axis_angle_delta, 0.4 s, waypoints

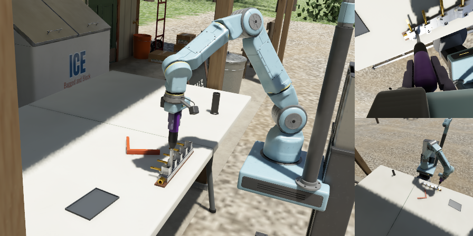R 408 358 214, 1 0 -100, -19 -98 0, 32. Base. Camera -20 1524 720, 31 -88 -36, -93 -36 9

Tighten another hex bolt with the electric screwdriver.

position: 0.0 -0.1 -0.7; rotation: 0.11 0.98 -0.14 0.2; gripper: 0.0
